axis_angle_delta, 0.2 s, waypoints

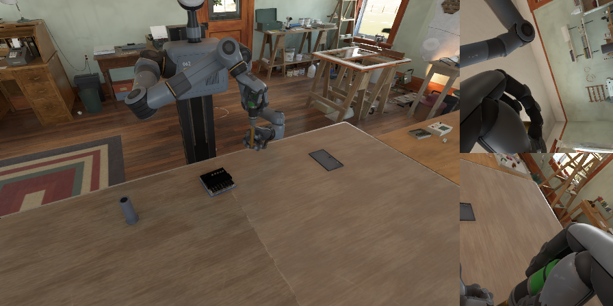R 508 90 351, 4 0 -100, 77 64 3, 25, tips 17 17 124, 24 58 125, 6 61 124, -14 43 56. L 518 76 181, 83 -55 -6, 44 72 -54, 0, tips 18 -39 108, 24 -51 109, 6 -44 68, -13 -42 61. Base. Camera 1181 -288 722, -74 30 -60, 38 92 -2

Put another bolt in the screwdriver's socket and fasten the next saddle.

right position: 0.4 -0.5 0.0; rotation: 0.76 0.61 0.20 2.6; gripper: 1.1; thumb: 0.1 2.9 -0.8; index: 0.0 -1.1 -0.4; middle: 0.0 -1.7 -0.9; ring: 0.0 0.0 0.0
left position: 0.0 0.0 0.0; thumb: 0.0 -0.5 -0.3; index: -0.1 0.5 -0.3; middle: 0.0 0.0 0.0; ring: 0.0 0.0 0.0
base: 0.0 0.0 0.0
